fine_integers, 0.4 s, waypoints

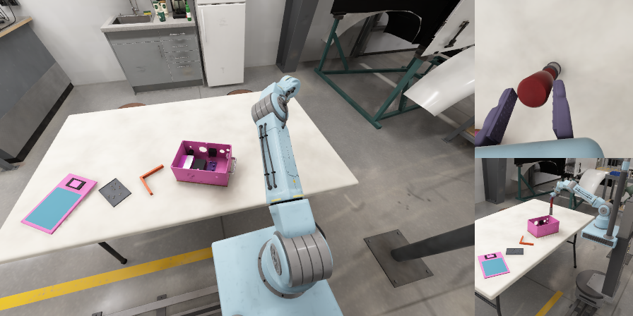R 778 -272 972, 44 -8 -89, -17 -98 1, 48. Base. Camera 14 165 1568, 61 -16 -78, -25 -97 0
77778,-27186,97242,30019,-2589,7124,4812,0,0,0

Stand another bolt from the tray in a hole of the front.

76837,-27094,100705,30027,-2597,7135,4759,3,23,1
